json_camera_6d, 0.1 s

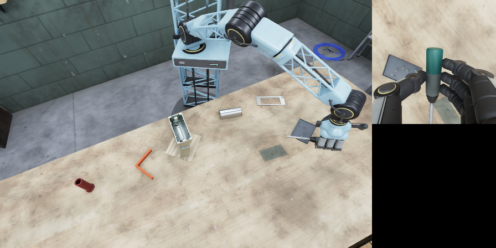R 663 77 863, 32 53 79, -31 84 -44, 25, tips 0 -26 176, 30 22 178, 0 22 178, -30 22 178. Base. Camera 970, -10 -56 -82
{"arm": {"position": [0.663, 0.077, 0.863], "rotation": [0.896, 0.103, -0.432, -0.308, 0.844, -0.439], "gripper": 0.025, "thumb": [0.000, -0.026, 0.176], "index": [0.030, 0.022, 0.178], "middle": [0.000, 0.022, 0.178], "ring": [-0.030, 0.022, 0.178]}, "base": [0.000, 0.000, 0.000]}

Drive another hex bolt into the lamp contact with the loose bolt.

{"arm": {"position": [0.615, 0.078, 0.840], "rotation": [0.913, 0.117, -0.391, -0.282, 0.873, -0.398], "gripper": 0.010, "thumb": [0.000, -0.002, 0.167], "index": [0.030, 0.009, 0.174], "middle": [0.000, 0.008, 0.174], "ring": [-0.030, 0.008, 0.173]}, "base": [0.000, 0.000, 0.000]}
